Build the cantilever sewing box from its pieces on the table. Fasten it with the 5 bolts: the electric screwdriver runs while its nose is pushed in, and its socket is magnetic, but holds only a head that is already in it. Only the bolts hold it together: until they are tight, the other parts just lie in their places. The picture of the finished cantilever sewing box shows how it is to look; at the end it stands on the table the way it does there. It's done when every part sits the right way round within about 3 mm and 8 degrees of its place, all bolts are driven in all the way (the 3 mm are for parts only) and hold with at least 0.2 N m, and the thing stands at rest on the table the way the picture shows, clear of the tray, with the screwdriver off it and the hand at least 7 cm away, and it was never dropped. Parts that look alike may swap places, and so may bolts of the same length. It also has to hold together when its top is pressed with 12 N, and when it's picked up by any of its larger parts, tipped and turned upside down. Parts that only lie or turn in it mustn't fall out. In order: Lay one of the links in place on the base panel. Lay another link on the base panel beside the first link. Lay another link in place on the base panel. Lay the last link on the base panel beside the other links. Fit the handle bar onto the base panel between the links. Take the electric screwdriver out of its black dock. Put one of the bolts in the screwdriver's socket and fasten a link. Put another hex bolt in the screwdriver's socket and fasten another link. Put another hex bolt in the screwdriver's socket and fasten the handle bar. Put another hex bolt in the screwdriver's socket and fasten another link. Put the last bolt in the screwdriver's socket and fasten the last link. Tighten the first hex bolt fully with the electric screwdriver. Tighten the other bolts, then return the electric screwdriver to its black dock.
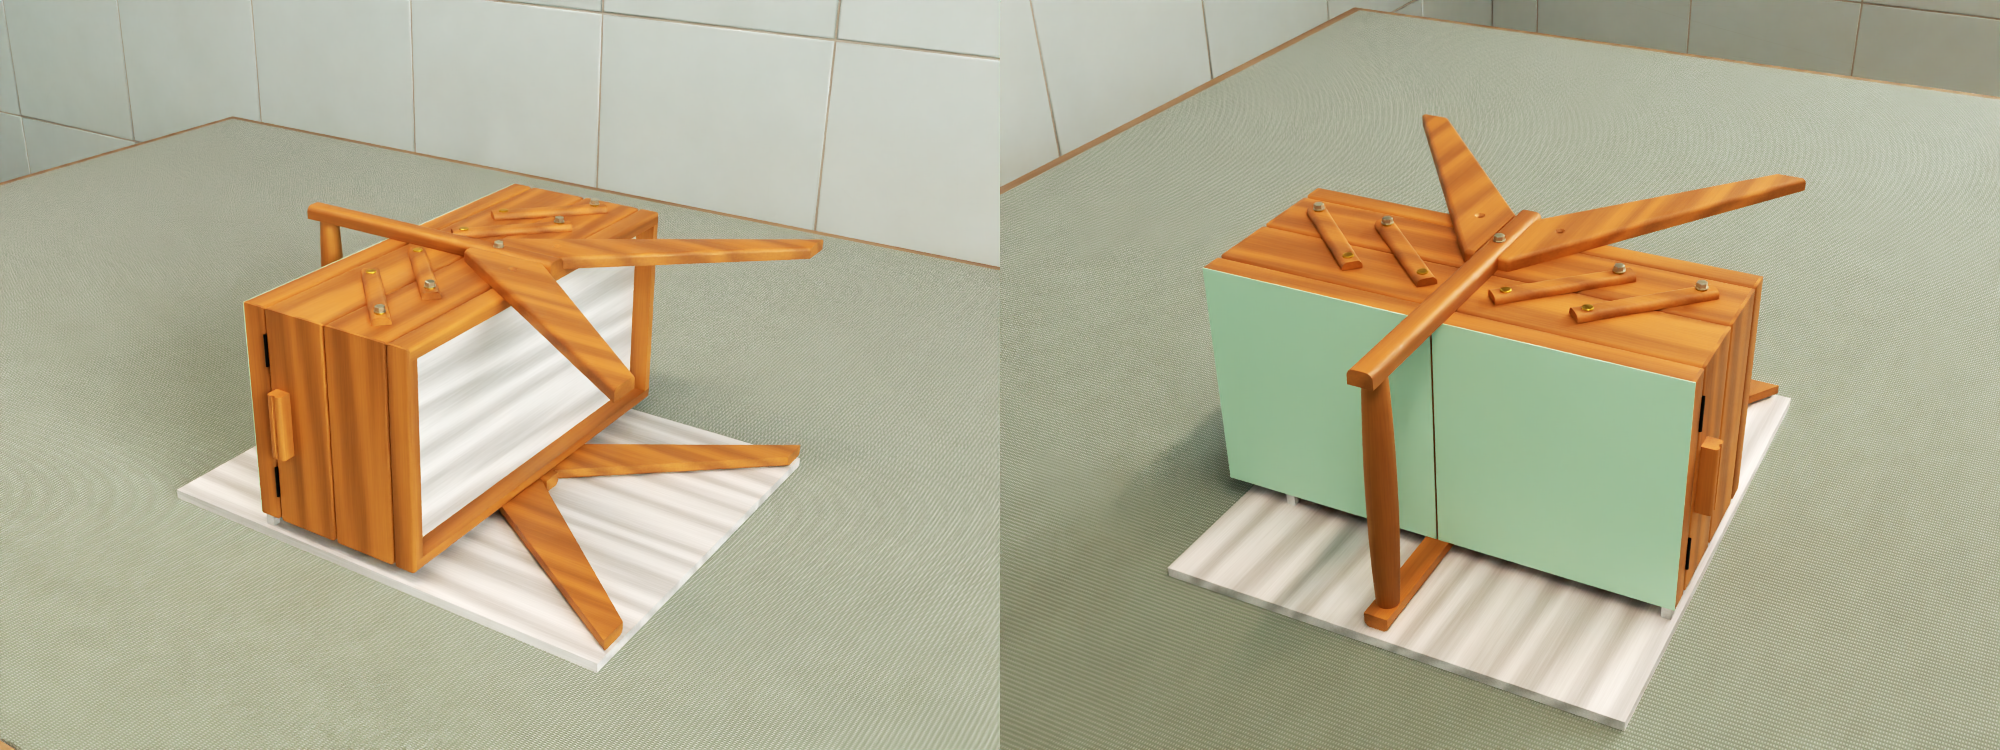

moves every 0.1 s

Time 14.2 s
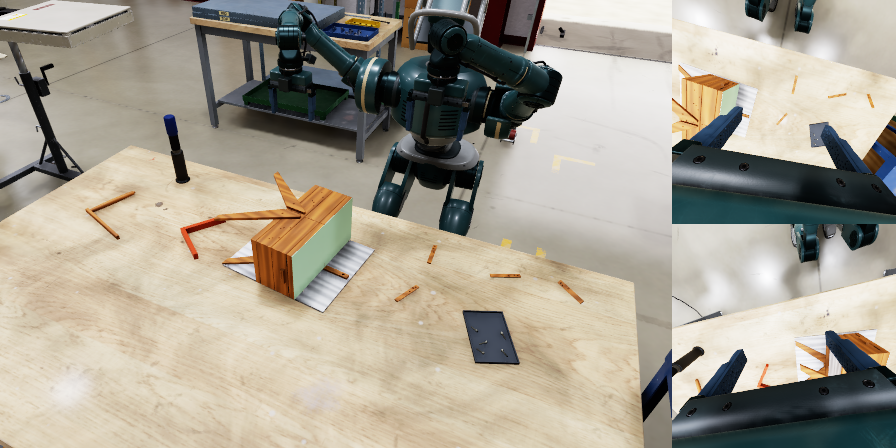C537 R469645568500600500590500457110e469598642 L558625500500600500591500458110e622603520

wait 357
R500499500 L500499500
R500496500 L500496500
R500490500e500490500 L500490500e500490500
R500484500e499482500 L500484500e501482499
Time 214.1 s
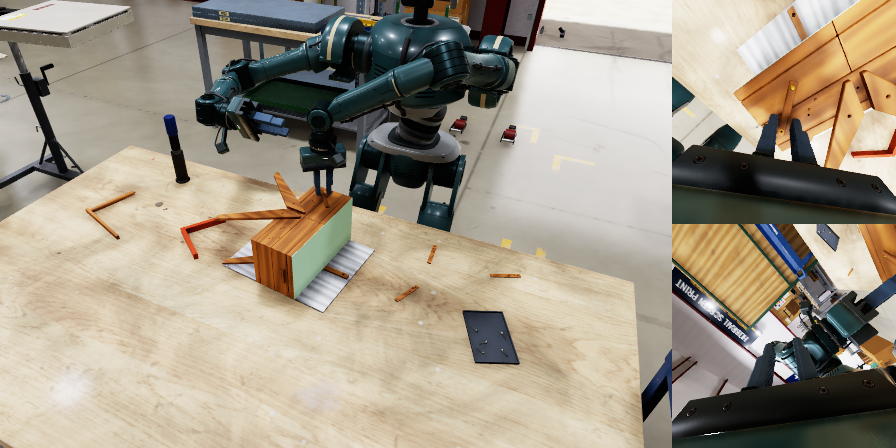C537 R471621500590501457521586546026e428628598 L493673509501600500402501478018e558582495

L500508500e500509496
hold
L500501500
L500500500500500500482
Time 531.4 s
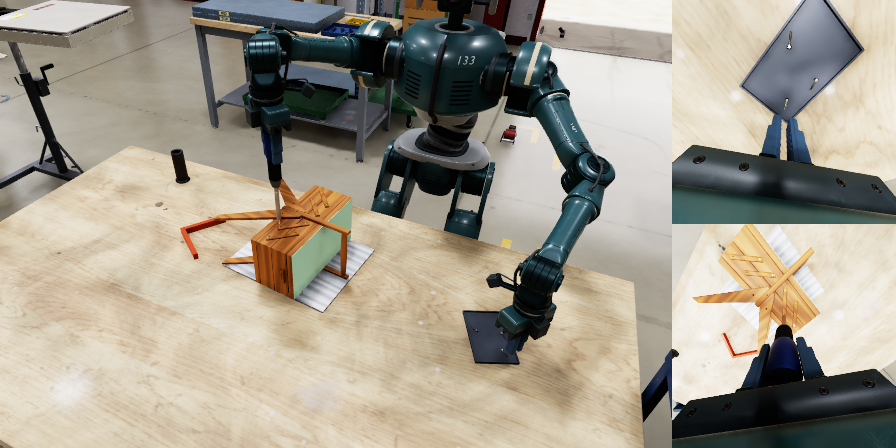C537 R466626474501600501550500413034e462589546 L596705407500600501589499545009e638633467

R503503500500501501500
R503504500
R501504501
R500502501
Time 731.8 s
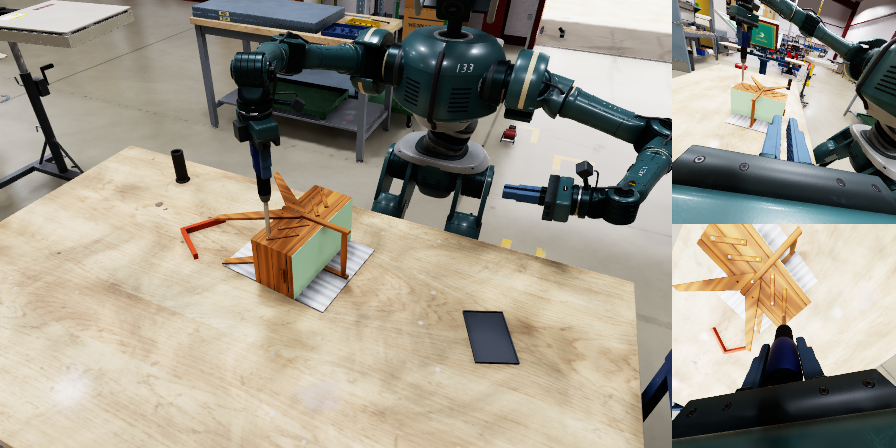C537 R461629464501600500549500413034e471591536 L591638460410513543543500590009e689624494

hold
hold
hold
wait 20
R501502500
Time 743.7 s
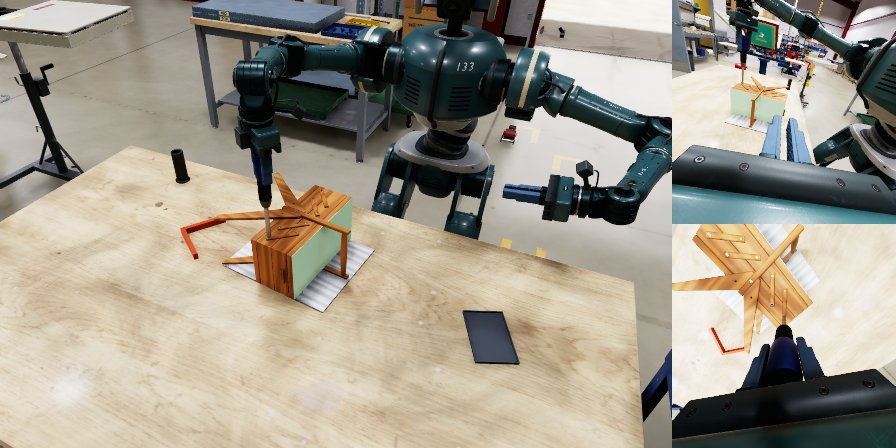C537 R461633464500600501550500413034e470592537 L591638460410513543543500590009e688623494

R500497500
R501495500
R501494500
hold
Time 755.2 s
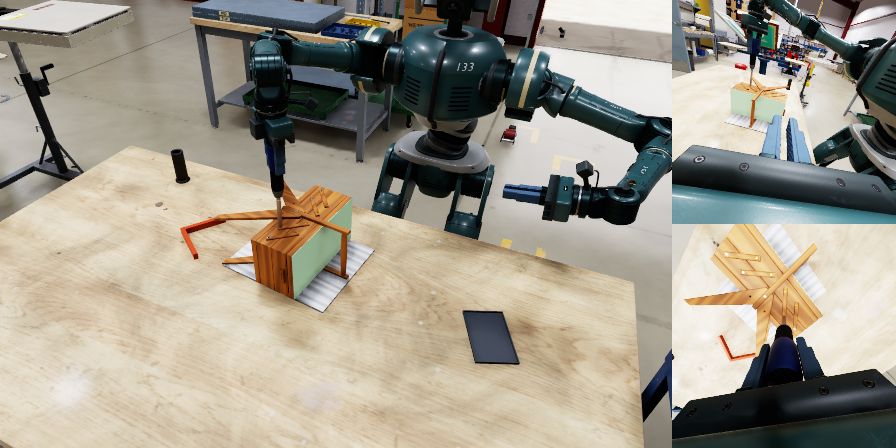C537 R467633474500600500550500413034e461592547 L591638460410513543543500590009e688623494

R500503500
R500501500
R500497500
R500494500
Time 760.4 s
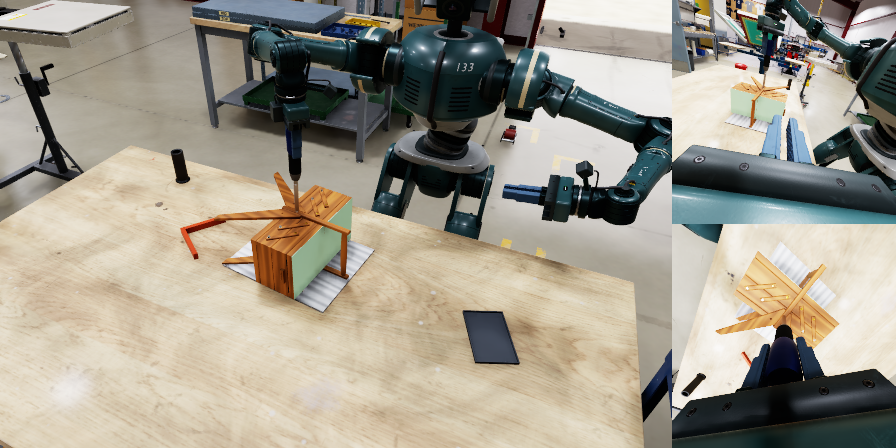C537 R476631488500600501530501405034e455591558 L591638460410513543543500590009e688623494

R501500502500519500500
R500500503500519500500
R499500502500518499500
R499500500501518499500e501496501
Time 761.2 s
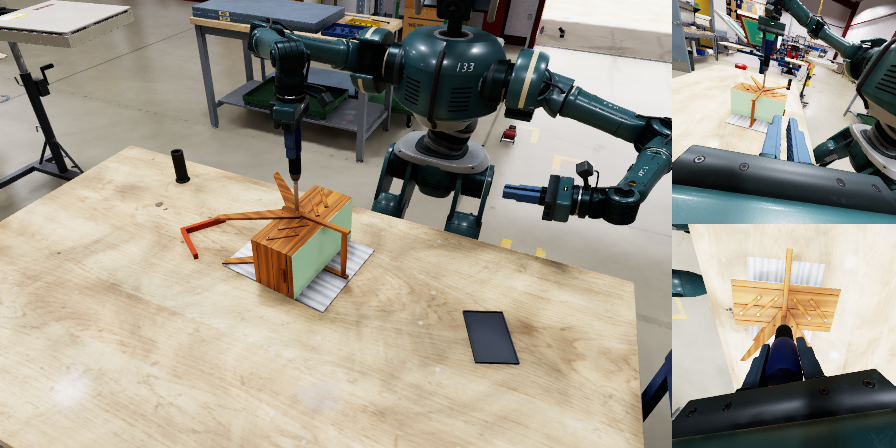C537 R477631489501600500473501404034e456589559 L591638460410513543543500590009e688623494

R501501501500518500500
R500500501500518500500
R500500500500519500500
R500500500500518500500
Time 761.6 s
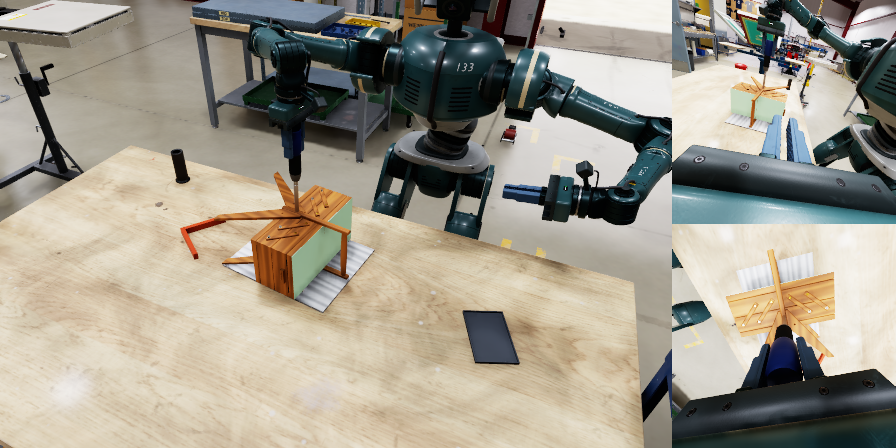C537 R477631489500600500447500415034e456589559 L591638460410513543543500590009e688623494

R501502500500512500500
R501504500
R500506500
R500506499
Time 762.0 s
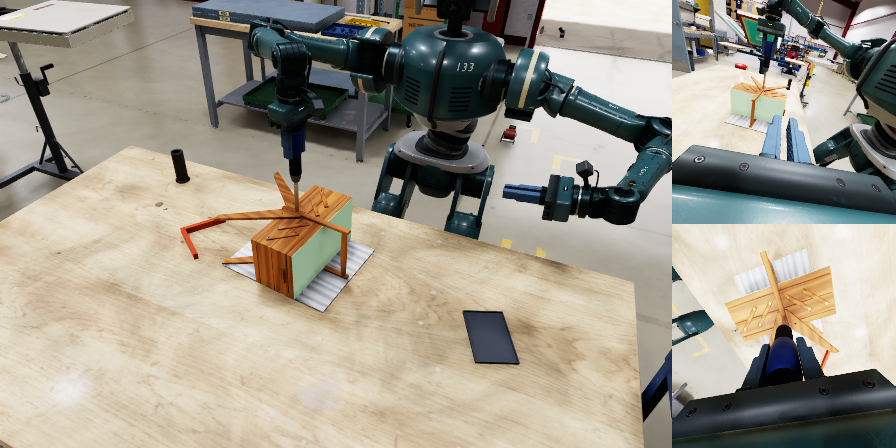C537 R477632489500600500441500419034e456589559 L591638460410513543543500590009e688623494

R500505499500500499500
hold
hold
hold
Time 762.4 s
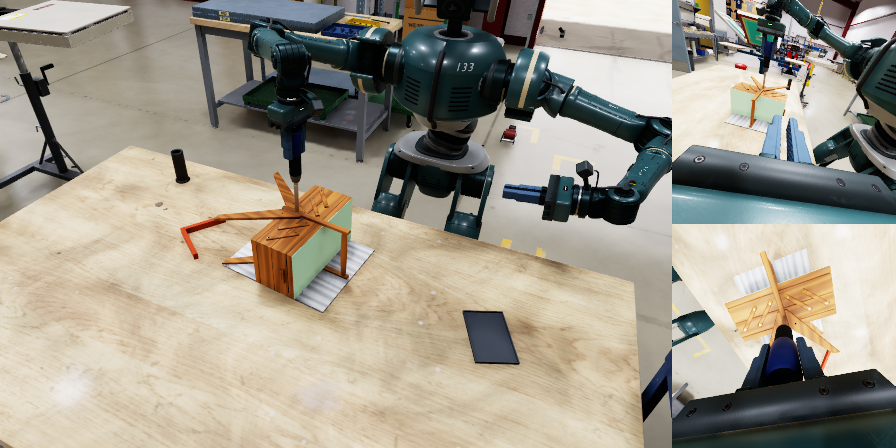C537 R477632489500600500440500420034e456589559 L591638460410513543543500590009e688623494

hold
hold
R500502500
R501498500
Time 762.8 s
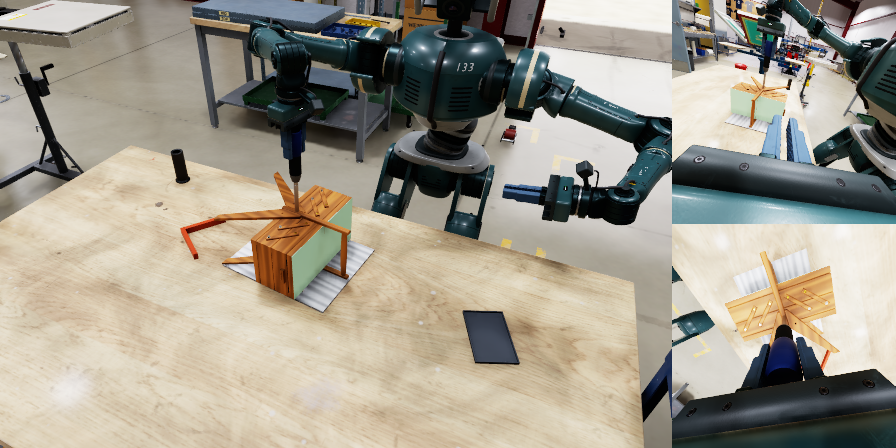C537 R477632489500600500440500420034e456589559 L591638460410513543543500590009e688623494

R501495500
R500493500
R500492500
hold
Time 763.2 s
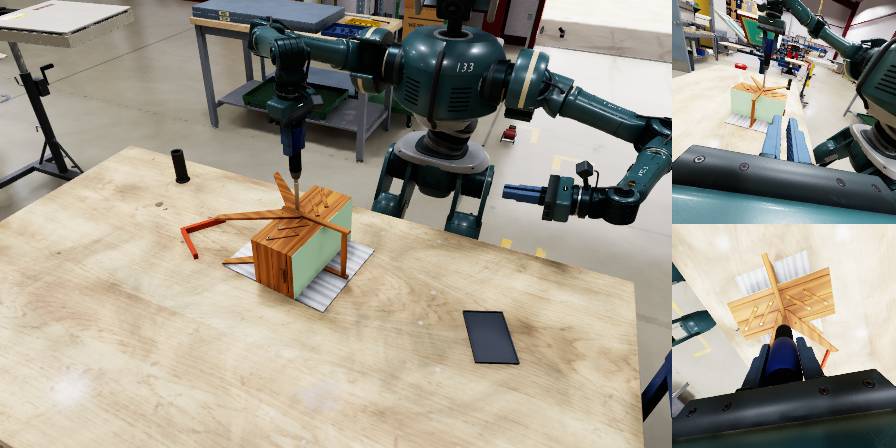C537 R477630489501600500441500420034e456588559 L591638460410513543543500590009e688623494

R500498500
hold
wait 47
R501498501
R503495504e501494503
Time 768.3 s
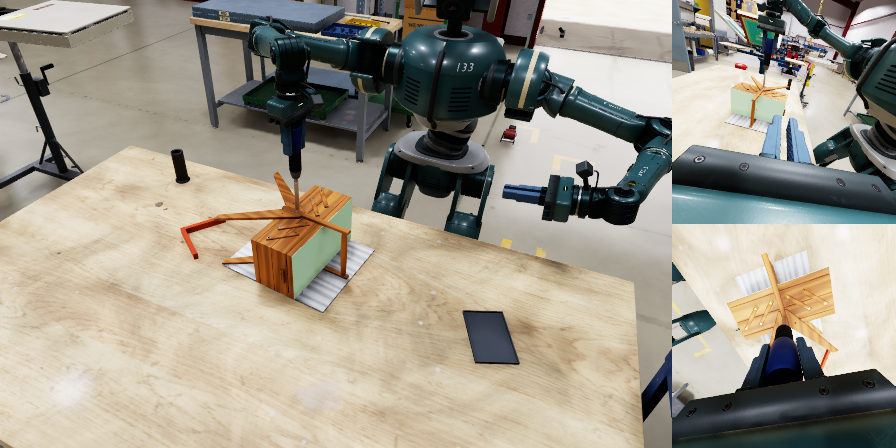C537 R477629489501600500441500419034e456588559 L591638460410513543543500590009e688623494

R506492508
R511494518
R515498526
R516502528
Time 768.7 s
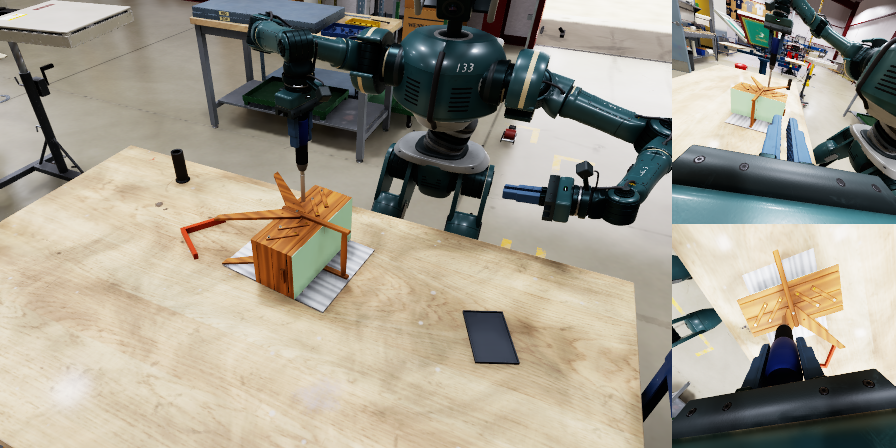C537 R481628496501600499441500419034e454587565 L591638460410513543543500590009e688624494

R515504526
R510506517
R504507508
R501506502
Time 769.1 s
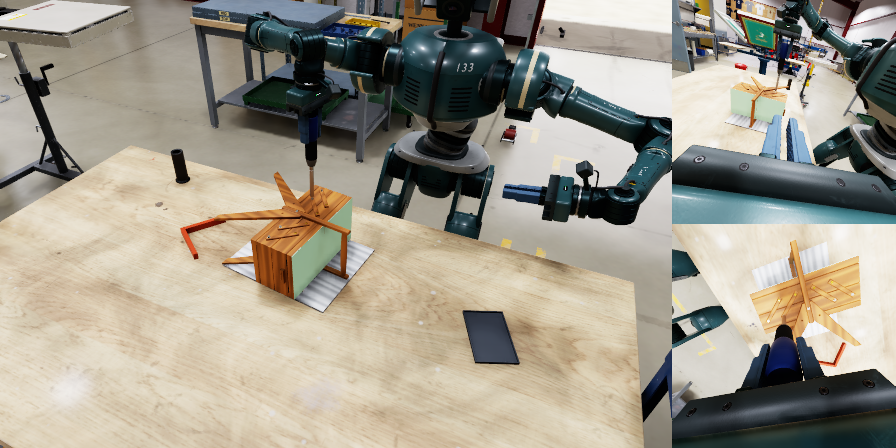C537 R486630504501600500441500419034e452588570 L591638460410513543543500590009e688624494

R501504500501498500500
R501502499500491500500
R500501498500485500500
R501502499500482500500
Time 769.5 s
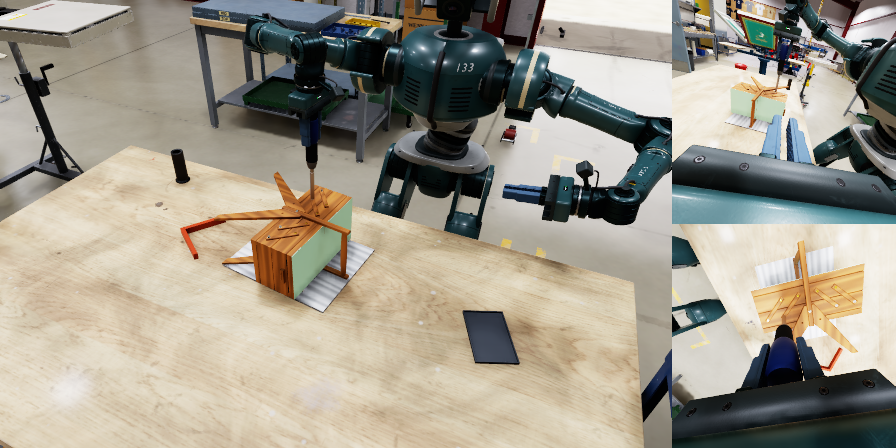C537 R486632504501600500451500413034e452589569 L591638460410513543543500590009e688624494

R502501500500481500500
R501502501500481499500e499500502
R499501501500481499500
R499500501500481499500
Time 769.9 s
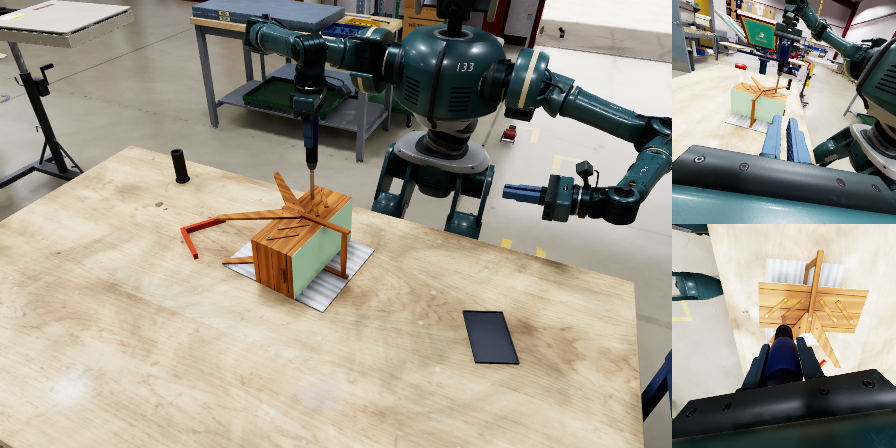C537 R486632504500600500475500403034e452589569 L591638460410513543543500590009e688623494

R498500500501482500500
R499500499501482500500
R500501499500481500500
R500501499500481500500
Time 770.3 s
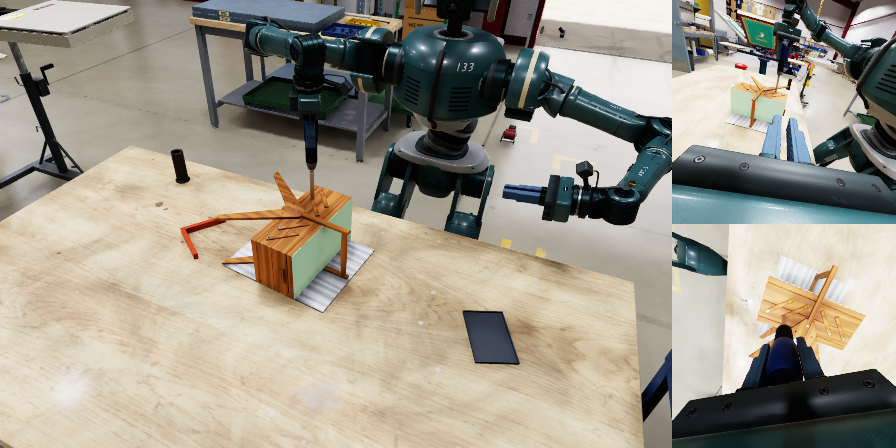C537 R485632504501600501507500400034e452591569 L591638460410513543543500590009e688623494

R501501500500482500500
R501501501500482500500
R500501501500481500500
R499501500500481500500
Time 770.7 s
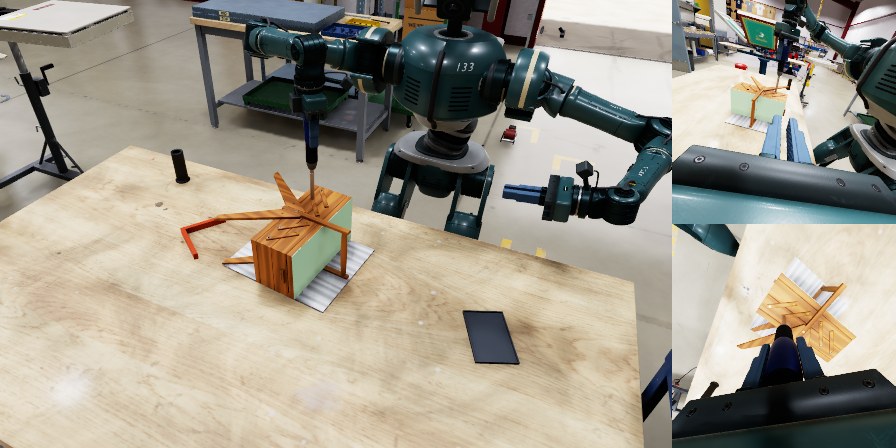C537 R486632504500600500535500406034e451592568 L591638460410513543543500590009e688623494

R499501500500484500500e500499500
R499503500500491500500
R500505500
R500507499
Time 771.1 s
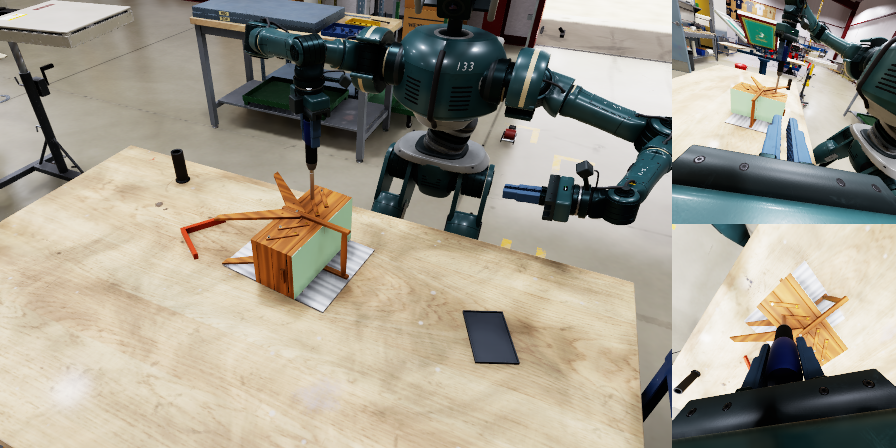C537 R485633504501600500550500413034e451592569 L591638460410513543543500590009e688623494

R499507499
hold
hold
hold
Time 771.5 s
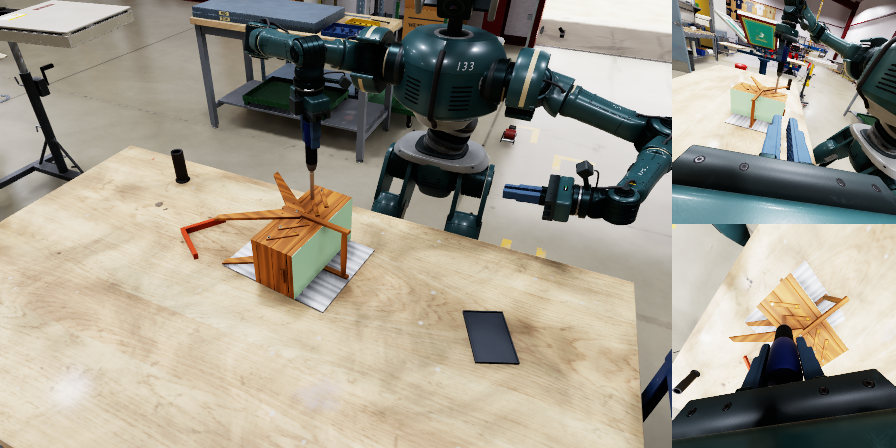C537 R485633504501600501550500413034e451592568 L591638460410513543543500590009e688623494

hold
hold
hold
R500502500
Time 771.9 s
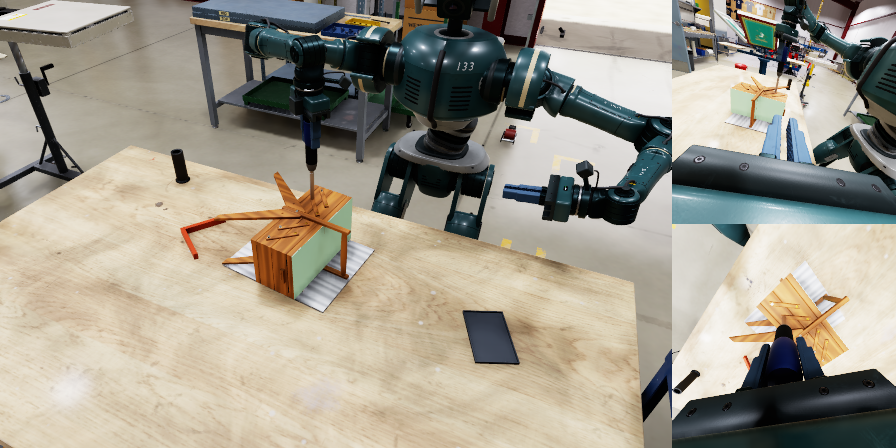C537 R485633504501600501550500413034e451592568 L591638460410513543543500590009e688623494

R500498500
R500495500
R500494500
R500494501
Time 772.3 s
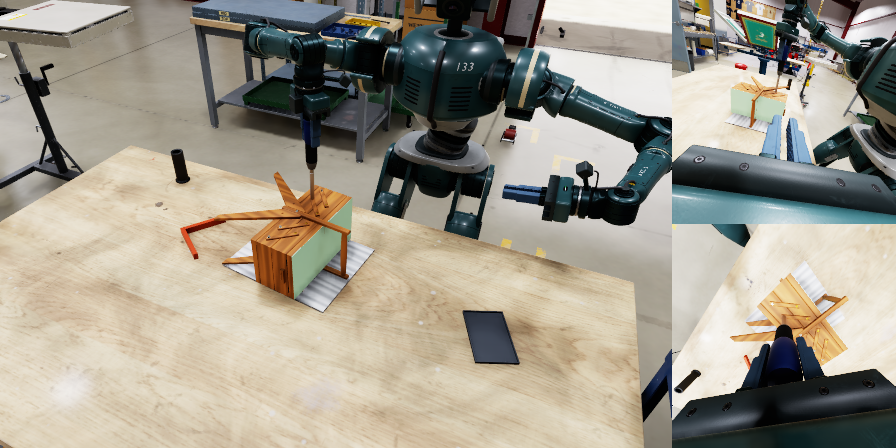C537 R485632504501600501550500413034e451592568 L591638460410513543543500590009e688623494

hold
R500497500
hold
hold
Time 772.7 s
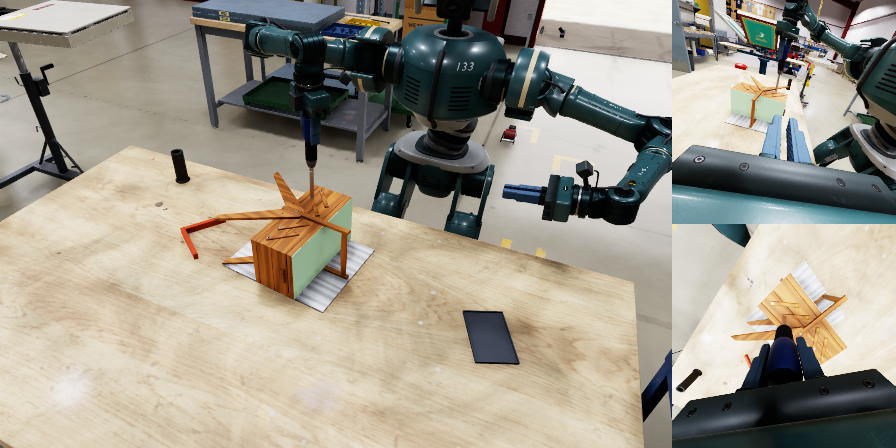C537 R485631504501600501549500413034e451591568 L591638460410513543543500590009e688623494

hold
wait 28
R502496503
R505493508
R510493517
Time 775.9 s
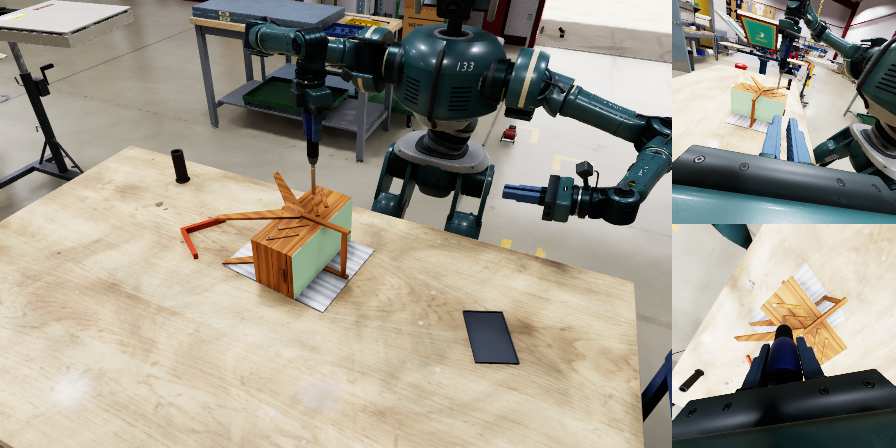C537 R487629506500600500549500413034e451591569 L591638460410513543543500590009e688623494

R514497524
R512502520
R508505512
R504505504
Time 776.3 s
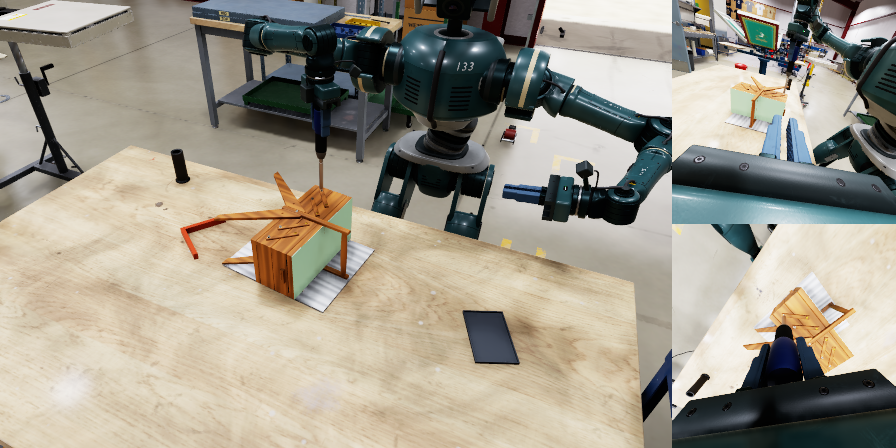C537 R491630514500600500549500413034e450591574 L591638460410513543543500590009e688623494

R501504501
R500503499501506500500
R499501499500514500500e502496501
R500500499500518500500
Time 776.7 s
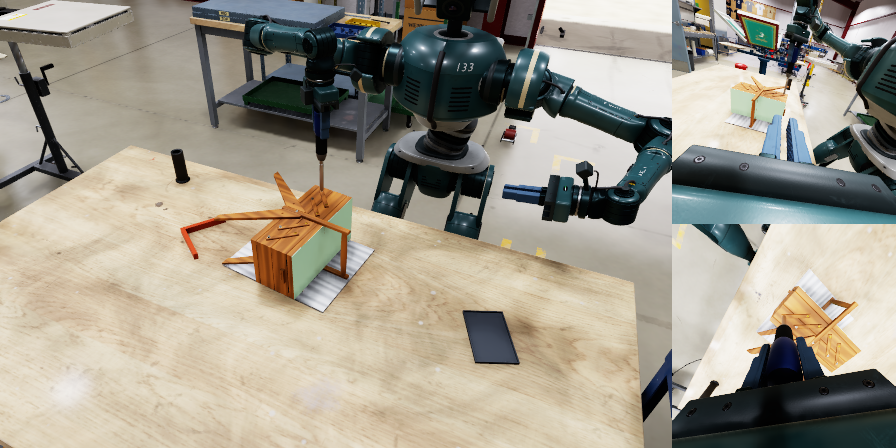C537 R491632513501600501537500407034e450591574 L591638460410513543543500590009e688623494

R501500499500519500500
R501500500500518500500
R500500502500518500500
R499500502500519500500
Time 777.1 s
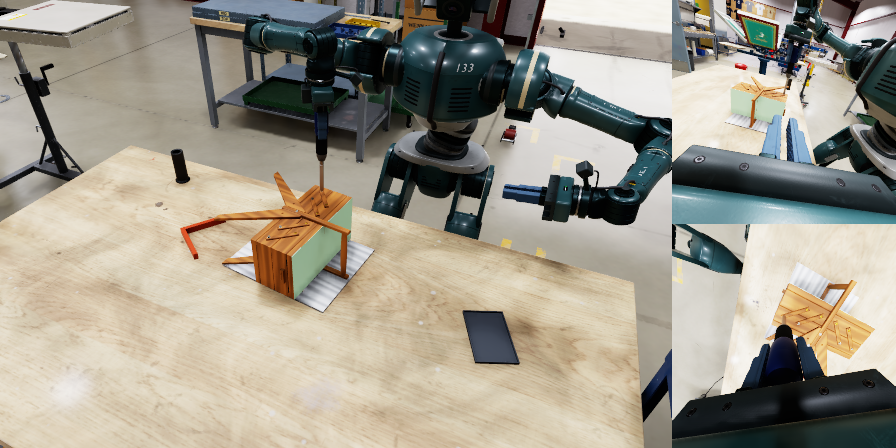C537 R491632514501600500509500400034e450591574 L591638460410513543543500590009e689624494

R498500501500519500500
R498501500501518500500
R500501498501518500500
R501501499501518501500e502494499
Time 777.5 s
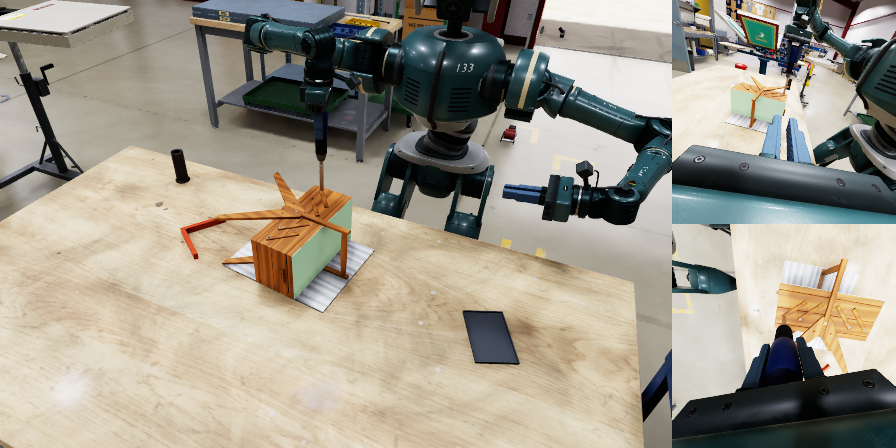C537 R491632513501600501480501402034e450590575 L591638460410513543543500590009e689624494

R502501501500518501500
R501501502500519500500
R500502502500519500500
R500502501500518500500
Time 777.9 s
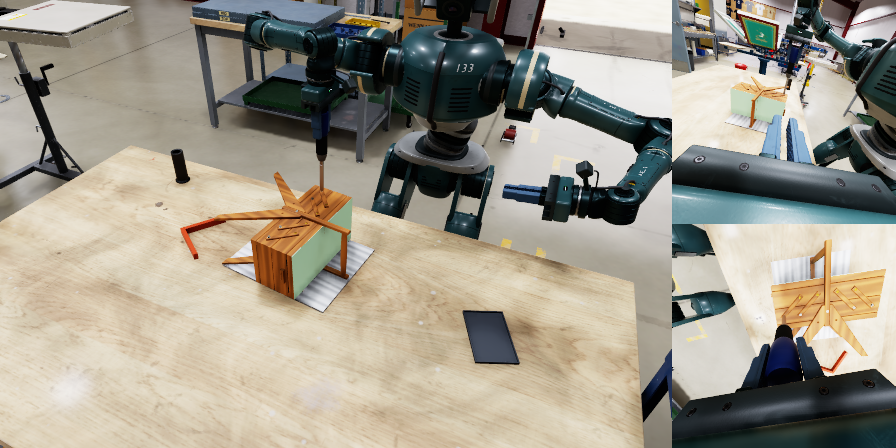C537 R492632514500600499453499412034e451589575 L591638460410513543543500590009e688624494

R500502501501518500500
R500502500501512499500
R500504500
R500505499
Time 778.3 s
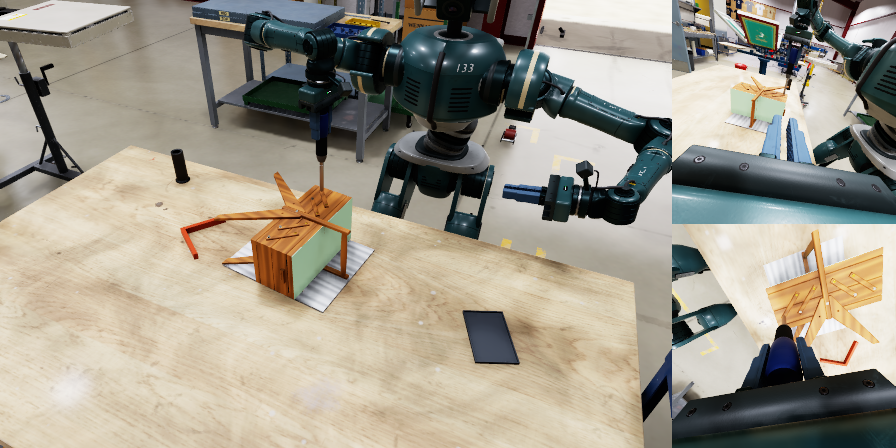C537 R492633514501600499441500419034e451589576 L591638460410513543543500590009e689624494

R501506499501500500500
hold
hold
hold
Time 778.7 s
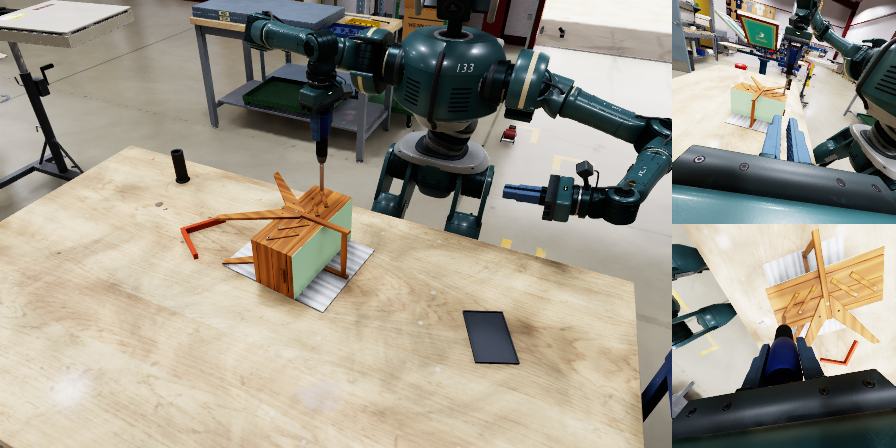C537 R492633513500600500440500420034e451589575 L591638460410513543543500590009e689624494

hold
hold
hold
R500501500
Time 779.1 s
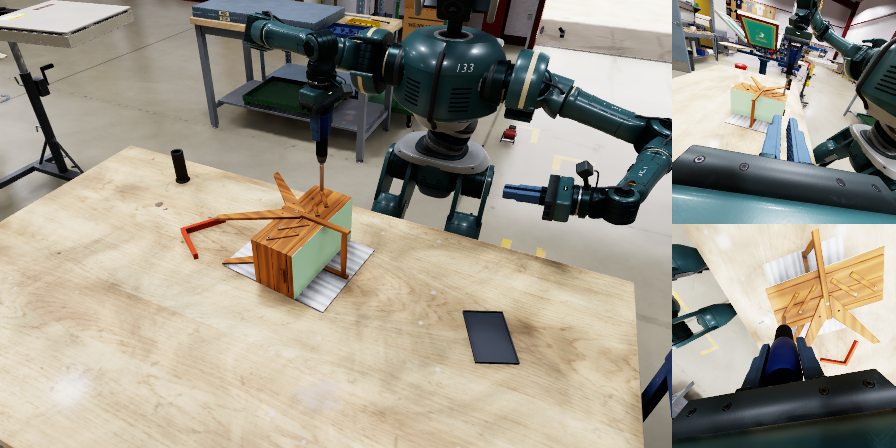C537 R492633513500600500440500420034e451589575 L591638460410513543543500590009e689624494

R500498500
R500495501
R500493502
R500493502
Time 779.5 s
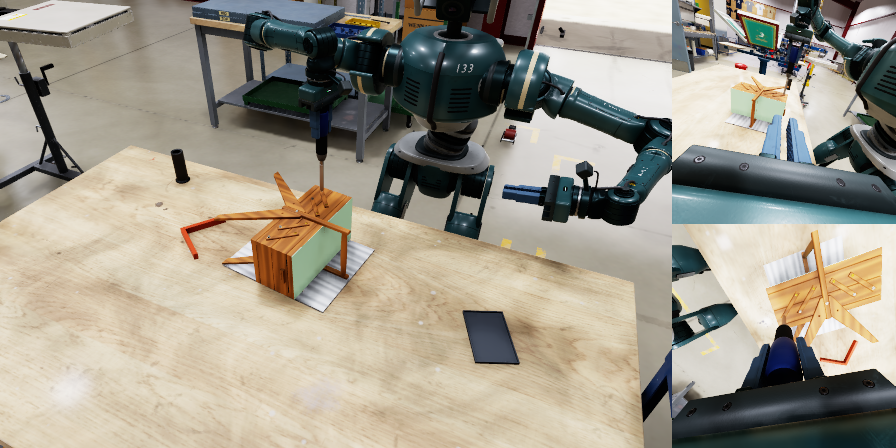C537 R492631514501600500441500420034e451589575 L591638460410513543543500590009e689624494

hold
R500498499
hold
hold
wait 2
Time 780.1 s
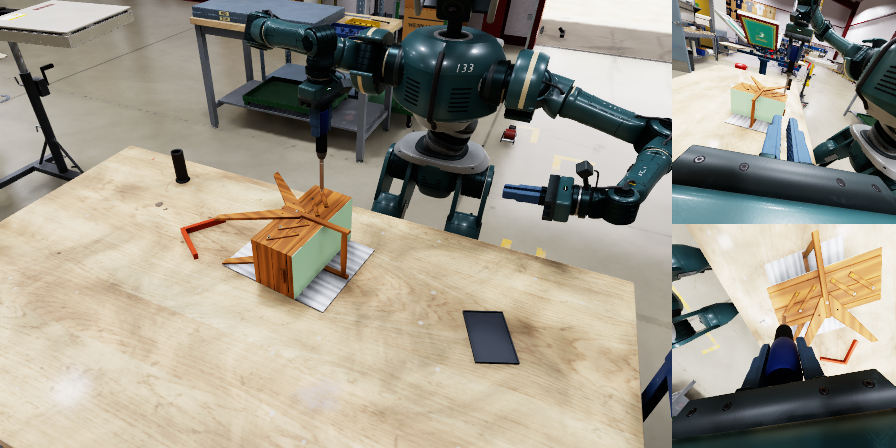C537 R492631514501600500441501419034e451588575 L591638460410513543543500590009e689624494

hold
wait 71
R500495500e500493501 L500496500e500494500
R500487500e500485501 L500488500e500487500
R501479500e500479501 L500481500e500480500
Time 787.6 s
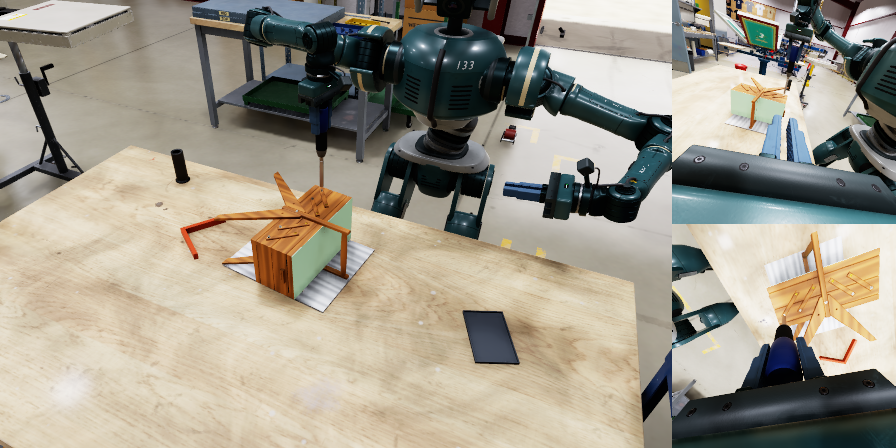C537 R492628514501600500441501419034e451585575 L591635460410513543543500590009e688621494

R501475501e500475501 L500476501e500475500
R500473500e500473501 L500473500e500473500
R500473500e499474500 L500475500e500474500
R500477500e499477500 L501479500e499478500
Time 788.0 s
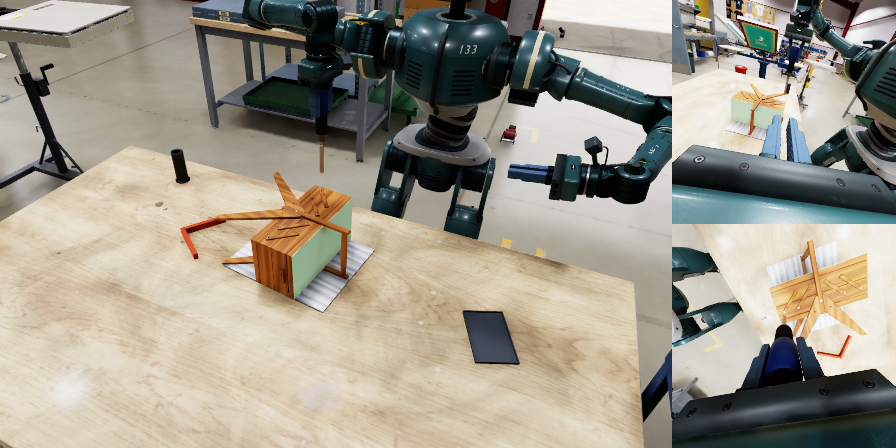C537 R492616514501600500441501419034e451574576 L591624460410513543543500590009e689610494

R500484500e498483500 L501485500e499484501
R500493500 L500493500
hold
hold
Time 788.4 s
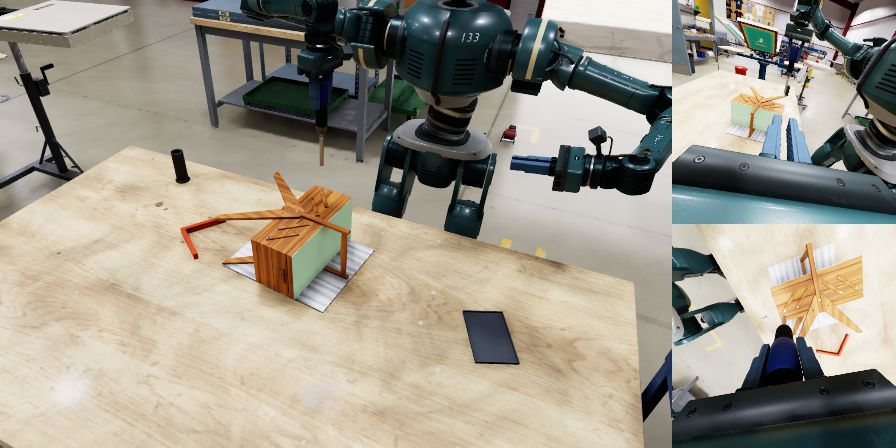C537 R492613514501600500441501419034e451570575 L591620460410513543543500590009e688606494

hold
hold
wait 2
B500499500
B500495500
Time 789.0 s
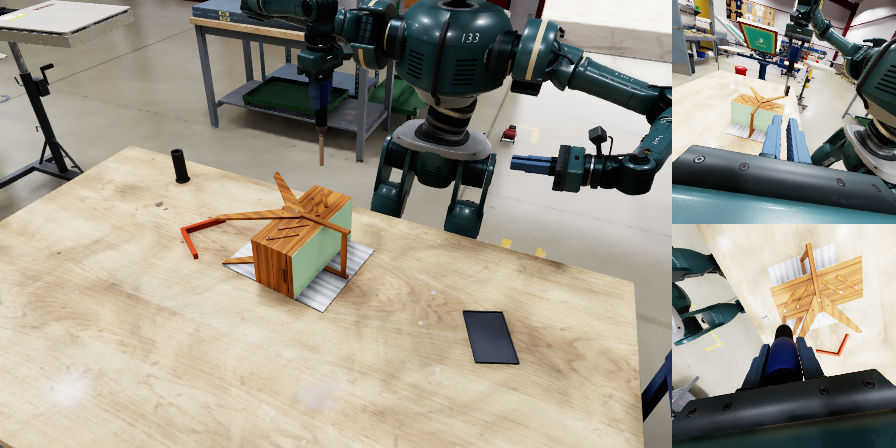C537 R492613514501600500441501419034e451570575 L591620460410513543543500590009e688606494

B500487501
B500479502
B499473503
B499472502
